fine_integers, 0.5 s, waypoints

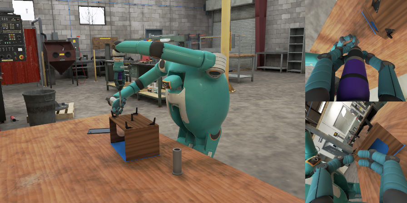R 398 -194 940, 17 99 0, 58 -10 -81, 7, tips 0 -13 129, 12 12 130, -12 12 130. L 405 -198 1080, 1 -4 -100, 77 64 -2, 21, tips 0 19 144, 12 -20 146, -12 -17 146. Base. Camera 1099 1338 1319, -51 -84 -20, -85 52 -3
39753,-19385,94050,-15627,-3654,-6280,723,0,-1268,12941,1151,1166,13035,-1152,1164,13034,40474,-19826,108000,13272,28149,-541,2052,0,1932,14427,1152,-1954,14593,-1151,-1707,14562,0,0,0

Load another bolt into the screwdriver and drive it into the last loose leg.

39736,-19322,94086,-15625,-3658,-6282,722,0,-1268,12915,1152,1181,13029,-1151,1139,13035,40501,-19816,110192,13328,28122,-565,550,0,-1002,12887,1152,646,13410,-1152,247,13701,-39,40,0
